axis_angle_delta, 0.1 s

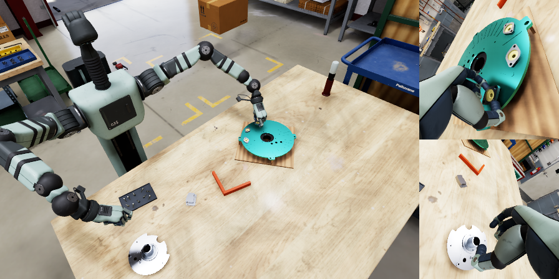R 550 -237 177, 0 0 -100, 51 86 0, 22, tips 13 15 90, 14 64 92, 5 37 62, -8 34 55. L 456 568 42, 1 0 -100, -94 35 -1, 13, tips 14 -21 91, 15 -56 92, 5 -38 54, -9 -36 48. Base. Camera 1095 -223 983, -56 41 -72, 65 76 -7

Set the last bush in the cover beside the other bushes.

right position: 0.0 0.0 0.0; gripper: 2.3; thumb: 0.0 -0.1 0.1; index: 0.0 -0.1 0.0; middle: 0.0 0.0 -0.1; ring: 0.0 0.0 -0.1
left position: -0.1 -0.1 -0.1; rotation: -0.12 0.89 -0.45 0.1; gripper: 0.0; thumb: 0.0 -0.2 -0.1; index: 0.1 0.5 -0.2; middle: 0.0 0.0 0.0; ring: 0.0 0.1 0.1
base: 0.0 0.0 0.0
